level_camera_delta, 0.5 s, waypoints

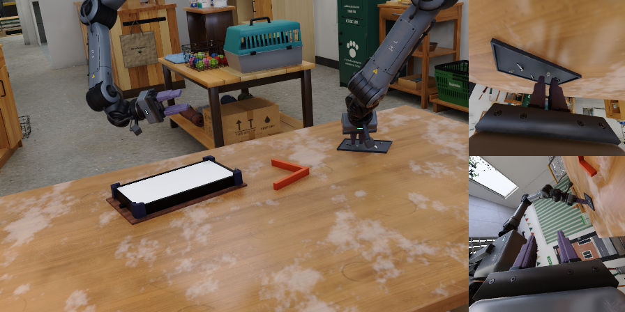R -199 392 1578, 95 -17 -26, 25 92 30, 42. L 318 552 1552, 6 74 67, -100 0 9, 12. Base. Camera 583, -3 35 94, 100 10 0

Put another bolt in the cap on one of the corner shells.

R500500499500500501500 L500510500 B500500500
